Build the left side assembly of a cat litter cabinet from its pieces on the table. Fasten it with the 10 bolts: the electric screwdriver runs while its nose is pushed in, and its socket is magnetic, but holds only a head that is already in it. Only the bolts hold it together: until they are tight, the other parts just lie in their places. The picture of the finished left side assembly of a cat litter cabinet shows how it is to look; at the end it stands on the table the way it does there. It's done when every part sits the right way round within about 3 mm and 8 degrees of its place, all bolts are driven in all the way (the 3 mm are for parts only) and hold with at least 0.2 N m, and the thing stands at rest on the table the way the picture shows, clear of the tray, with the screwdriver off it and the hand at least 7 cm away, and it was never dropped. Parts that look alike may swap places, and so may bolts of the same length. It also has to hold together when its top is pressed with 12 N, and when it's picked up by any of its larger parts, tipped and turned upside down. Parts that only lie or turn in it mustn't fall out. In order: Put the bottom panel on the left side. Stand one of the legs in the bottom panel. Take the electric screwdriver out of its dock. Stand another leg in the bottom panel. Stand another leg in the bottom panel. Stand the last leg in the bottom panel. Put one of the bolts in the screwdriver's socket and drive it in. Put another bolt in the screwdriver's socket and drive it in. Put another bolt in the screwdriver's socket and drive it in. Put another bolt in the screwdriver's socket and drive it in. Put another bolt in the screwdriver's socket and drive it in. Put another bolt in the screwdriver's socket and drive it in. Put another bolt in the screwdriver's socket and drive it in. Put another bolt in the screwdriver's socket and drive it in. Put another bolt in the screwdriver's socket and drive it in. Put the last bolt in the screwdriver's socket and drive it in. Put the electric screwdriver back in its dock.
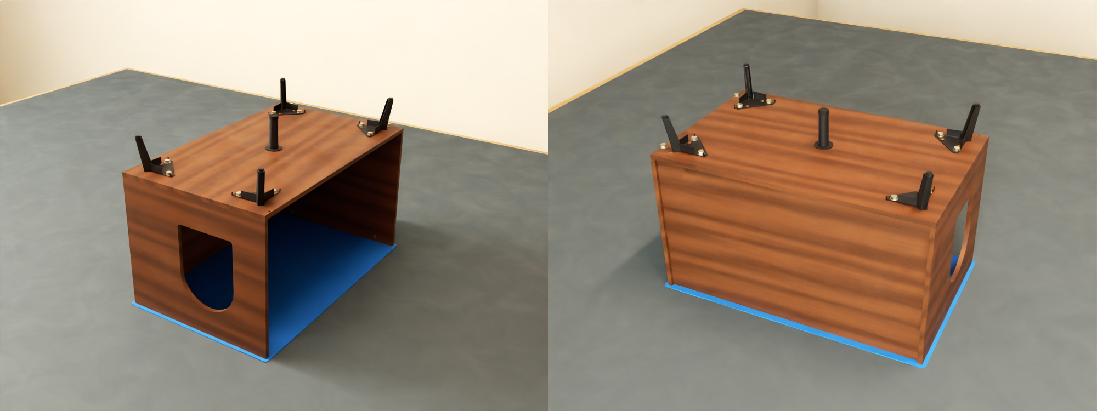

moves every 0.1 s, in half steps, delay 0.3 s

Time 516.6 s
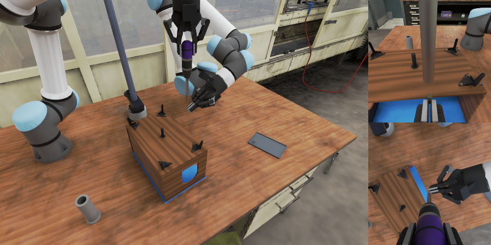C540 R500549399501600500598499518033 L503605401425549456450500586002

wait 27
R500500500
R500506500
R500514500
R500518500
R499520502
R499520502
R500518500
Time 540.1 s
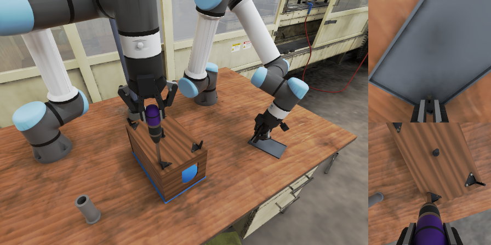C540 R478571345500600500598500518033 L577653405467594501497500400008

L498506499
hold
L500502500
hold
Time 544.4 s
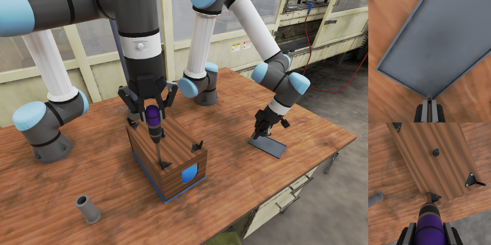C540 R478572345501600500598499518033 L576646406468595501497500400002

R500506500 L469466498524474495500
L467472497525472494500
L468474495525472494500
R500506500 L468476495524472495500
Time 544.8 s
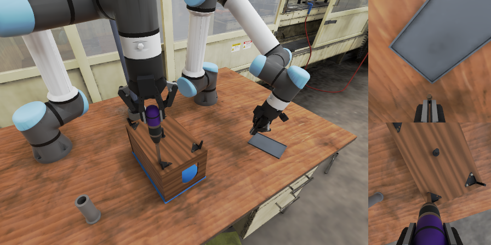C540 R478572345501600500598499518033 L571638405471595508511511401002

L467478497524474495500
L465480496522474494500
R500506500 L465478496522472494500
L467480497524472495500
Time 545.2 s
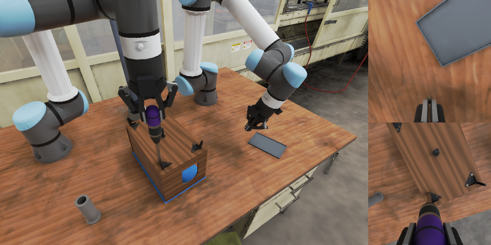C540 R478572345501600500598499518033 L564633404472594519532528409002

R500508500 L467482497524472495500
L467482497524472495500
L467482497524472495500
L468484495524474495500
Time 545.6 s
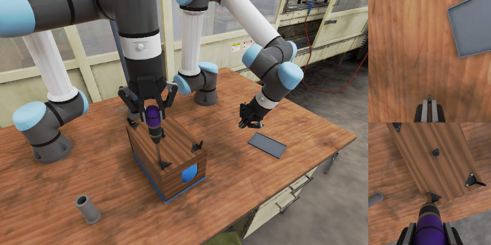C540 R478572345501600500598499518033 L557628404472592529552540424002

L468484495524474495500
L467484497524472495500
L465484496522472494500
L465484496522472494500
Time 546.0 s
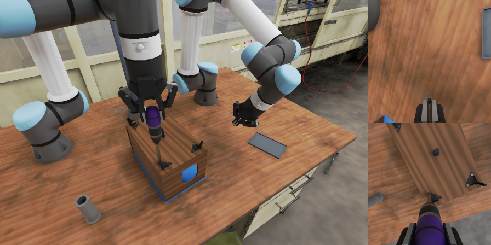C540 R478572345501600500598499518033 L550624403470587539568548444002

L467484497524472495500
R500506500 L466484499524472495500
L466486499524472495500
R500506500 L467486497524472495500
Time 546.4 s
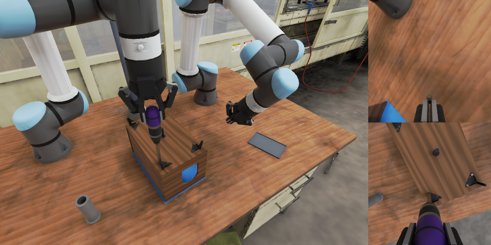C540 R478572345501600500598499518033 L542621402465582546580552469002

L468486495524472495500
L466484494522472494500
L465484496522472494500
L465486496524472495500
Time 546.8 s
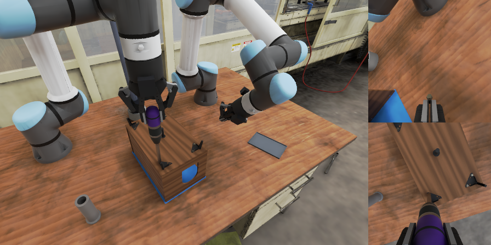C540 R478572345501600500598499518033 L535617402459575552586551496002

R500508500 L466488494524472495500
L466488494523472497500
R500506500 L465486496524472495500
L467486497522472494500
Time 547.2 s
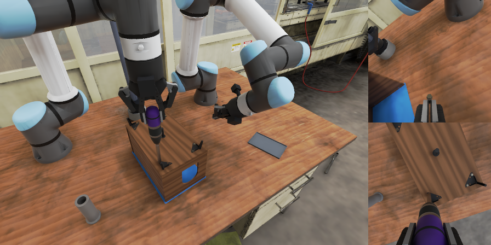C540 R478572345501600500598499518033 L527614401451568555587545522002

L467486497522472494500
L465486496524470495500
L466486494524472495500
L466488494522472494500
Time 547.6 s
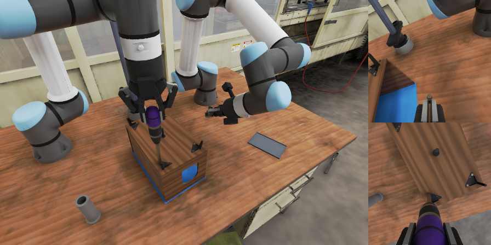C540 R478572345501600500598500518033 L520611400442561554581535547002

L466488494522472494500
L466488494522472494500
L468488495522472494500
R500498500 L470488496521474496500
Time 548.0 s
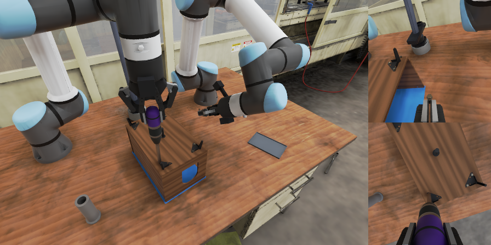C540 R478572345501600500598500518033 L512608399434555551570521568002

R500486500 L474490497518478497500
R500474500 L480492498514482496500
R500458500 L487496499508488498500
R500454500 L494498499504494500500
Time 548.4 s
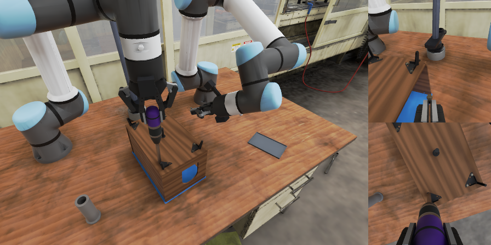C540 R478572345501600500598500518033 L505606398427550546556506583002

R500456500
R500462500
R500470500 L500500500
R500484500
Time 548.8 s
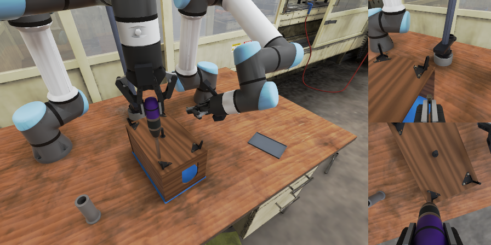C540 R478564345501600500598499518033 L503605398424548544550500587002

hold
hold
hold
hold
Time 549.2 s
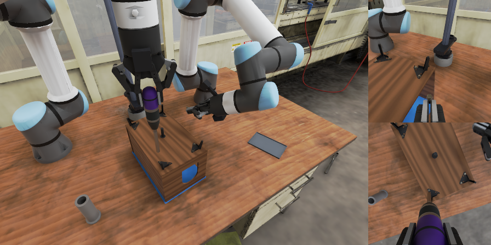C540 R478559345501600500598499518033 L503605398424548544550500587002

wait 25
R502492501
R504480505
R507468516500502500500
R512460535500504500500
R521456556500504500500
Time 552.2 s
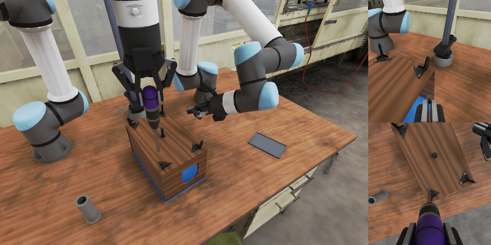C540 R479557346501600500598499518033 L503605398424548544550500587002

R528458574500506500500
R534464585500508500500
R536470588503508499500
R537476591503508499500
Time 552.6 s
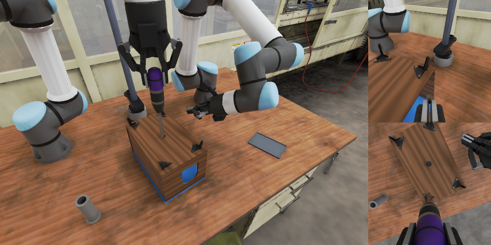C540 R483548357501600499599499514033 L503605398424548544550500587002

R536484593502508501500
R534488592500508500500
R535496590501508498500
R535504587501506498500
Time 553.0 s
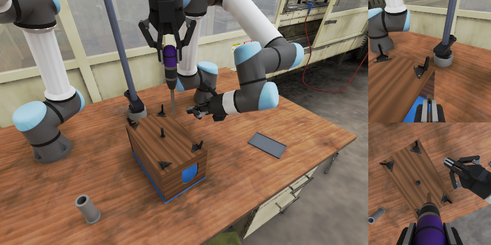C540 R491543377501600500600499508033 L503605398424548544550500587002

R530516575502506501500
R522522554
R512526530501502498500
R506522513501502498500
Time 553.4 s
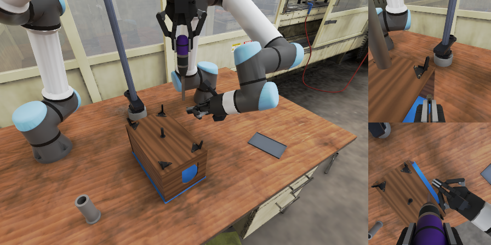C540 R498544395500600499600500502033 L503605398424548544550500587002

R501512503
hold
hold
hold
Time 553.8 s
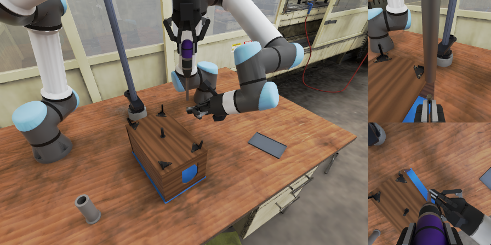C540 R500549400501600500600499501033 L503605398424548544550500587002

hold
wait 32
R500504500
R500512500
R500518500
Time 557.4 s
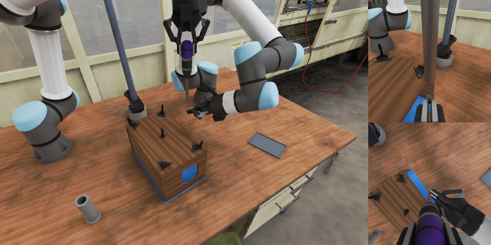C540 R500549399501600500600499501033 L503605398424548544550500587002

R500520500
R498520499
R498518499
R500514500 L500498500
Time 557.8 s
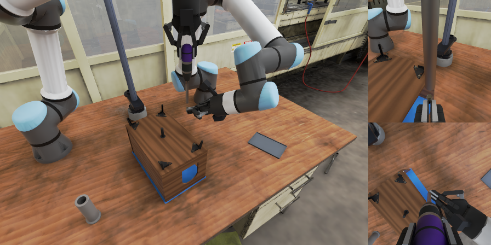C540 R500553399501600500600499501033 L503605398424548544550500587002

R500510500
R500504500500494500500
R500500500500488500500
R500498500500498500500
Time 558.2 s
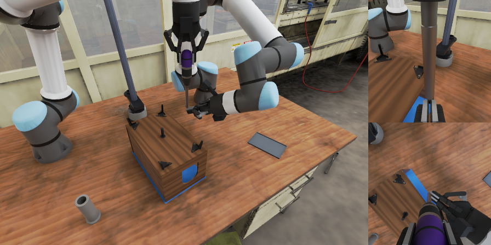C540 R500556399501600500600499501033 L503605398424548544550500587002

R500498500500518500500
R500500500500518500500
R500500500500500500500
R500500500500490500500
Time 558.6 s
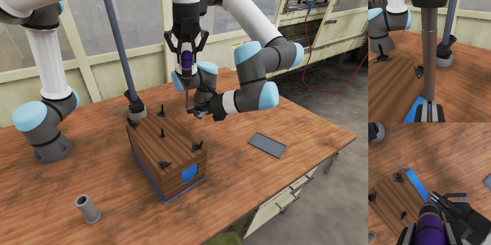C540 R500557399501600500600499499033 L503605398424548544550500587002

hold
hold
hold
hold
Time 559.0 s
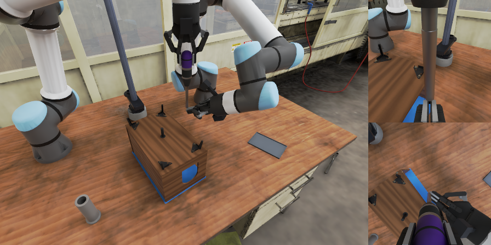C540 R500557399501600500600499501033 L503605398424548544550500587002

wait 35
L500500500500500500514
L500500500500500500506
hold
hold
hold
R492492502 L507500495
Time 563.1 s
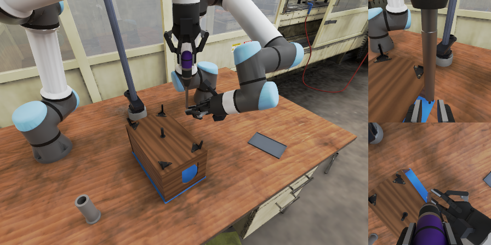C540 R500557399501600500600499501033 L503605398424548544550500587011

R481482505 L518500489
R475474488 L534500494
R474472457 L546498504500500500518
R480474428 L556492519
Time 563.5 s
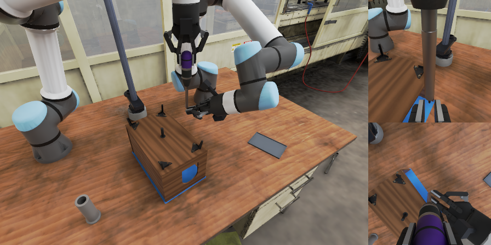C540 R499556400501600500600499501033 L504605397424548544550500587012

R485478410 L563488535
R488486402 L556488539
R489492401 L546490536
R488498398 L536492530
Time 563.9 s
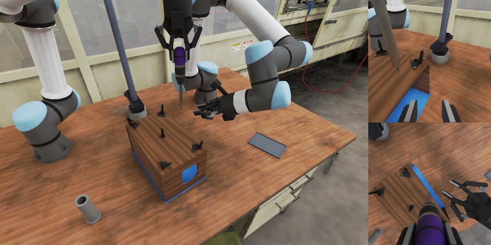C540 R494551389501600500600499501033 L515603399424548543550500587030

R489504401 L525496521
R486508401 L512496512
R483514402 L504498505
R483526414
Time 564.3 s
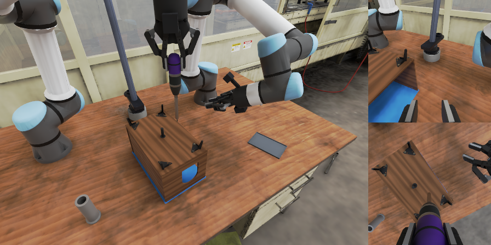C540 R491550367501600501600499501033 L524602406424548543549500587030

R487540432
R491548460
R496550484
R500544500
